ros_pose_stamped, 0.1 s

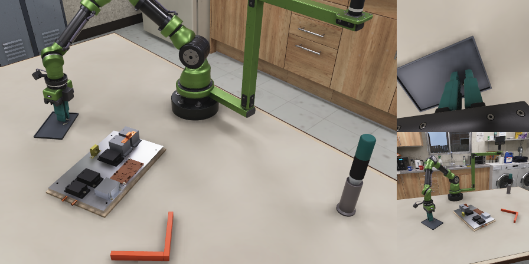R 388 -242 18, 3 -6 -100, -87 -50 0, 12. Camera 781 890 757, -54 -60 -59, -74 67 0
pose: {position: {x: 0.3880, y: -0.2423, z: 0.0177}, orientation: {x: 0.864, y: -0.502, z: 0.029, w: 0.016}}
gripper: {position: 0.0118}

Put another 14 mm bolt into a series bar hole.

pose: {position: {x: 0.3880, y: -0.2422, z: 0.0177}, orientation: {x: 0.864, y: -0.503, z: 0.030, w: 0.017}}
gripper: {position: 0.0000}
